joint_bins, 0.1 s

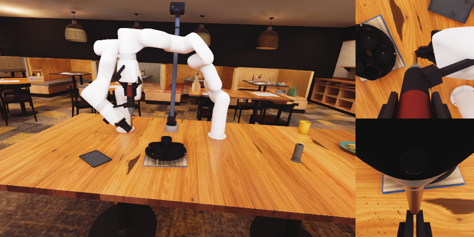R joints 9 -14 -13 155 56 58 47, 371 -202 141, 0 74 -67, 100 0 0, 3. L joints 77 31 -31 60 16 95 35, 372 -176 336, -3 2 -100, -27 -96 -1, 37. Camera 1243 126 488, -95 -6 -30, -8 100 4

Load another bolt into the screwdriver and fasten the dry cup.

128 128 128 128 128 128 128 48 128 128 128 128 128 128 128 0
